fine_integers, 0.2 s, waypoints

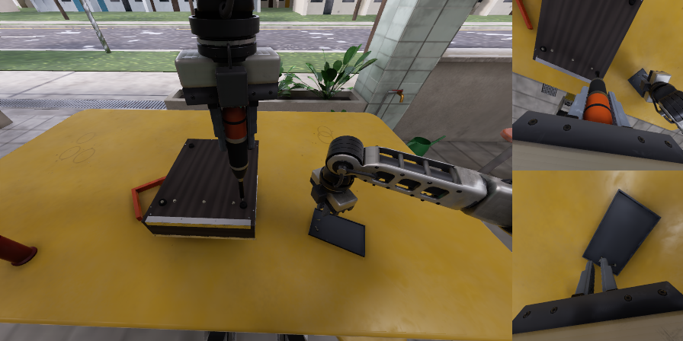R 387 -192 59, 6 -10 -99, -95 -31 -2, 13. L 352 32 318, 1 0 -100, 16 -99 0, 34. Base. Head 0 45. Camera 122 0 481, 71 0 -71, 0 -100 0
38700,-19160,5946,25021,-18138,1600,1292,35170,3170,31827,-31303,-2564,-107,3390,0,0,0,4,7871

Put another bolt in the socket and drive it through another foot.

38430,-19313,5150,23814,-20125,855,1292,35143,3168,31941,-31301,-2565,-115,2380,7,1,0,31,7871
